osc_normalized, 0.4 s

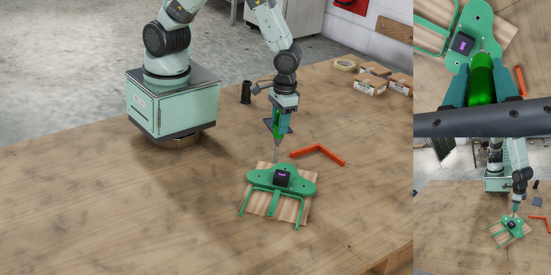R 386 136 954, 0 2 -100, -97 25 0, 32. Camera 1353 -859 1736, -68 51 -52, 57 82 5

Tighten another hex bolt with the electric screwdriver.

[-0.016, 0.023, -0.020, 0.000, 0.000, 0.000, 0.99]
